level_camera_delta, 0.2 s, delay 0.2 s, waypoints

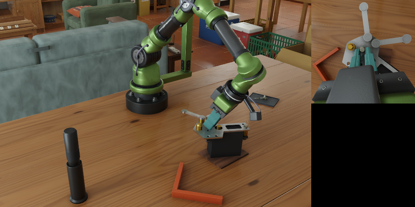R 165 529 901, -39 88 28, 60 1 80, 14. Camera 647, 0 46 89, 100 0 0

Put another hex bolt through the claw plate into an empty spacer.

R500499500499500500504
